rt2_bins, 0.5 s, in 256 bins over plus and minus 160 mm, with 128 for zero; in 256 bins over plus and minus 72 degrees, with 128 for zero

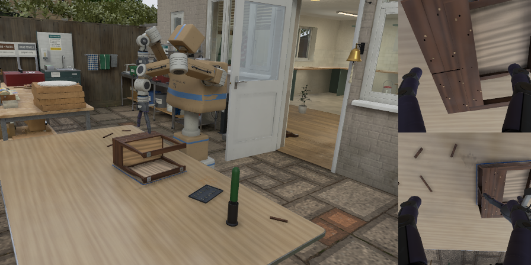R 346 -11 434, 0 0 -100, 0 100 0, 126, tips 0 -74 146, 0 74 147. L 429 152 210, -1 0 -100, 5 100 0, 126, tips 0 75 146, 0 -74 147. Base. Camera 1138 1615 654, -57 -77 -28, -81 59 4

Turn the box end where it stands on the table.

0 128 127 128 128 128 128 0 128 128 128 128 128 128 144 111 114 128 128 141 0 128 128 128 128 128 128 128 128 128
